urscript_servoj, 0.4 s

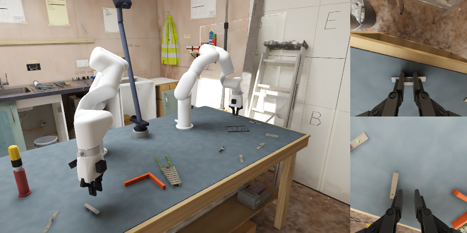R joints 48 33 -70 127 42 49 -78, 495 -484 79, 0 0 -100, -48 88 0, 24. L joints -36 29 -44 124 33 39 1, 141 804 32, 0 0 -100, 97 25 0, 18. Camera 1304 -710 613, -75 58 -31, 61 79 -2
servoj([0.8311, 0.5677, -1.2204, 2.2118, 0.7278, 0.8616, -1.3560]) # right
rq_move(186) # right
servoj([-0.6336, 0.5098, -0.7717, 2.1701, 0.5722, 0.6746, 0.0182]) # left
rq_move(205) # left

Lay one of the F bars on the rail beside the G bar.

servoj([0.6777, 0.6523, -1.1545, 2.1472, 0.8097, 0.8768, -1.2421]) # right
rq_move(209) # left
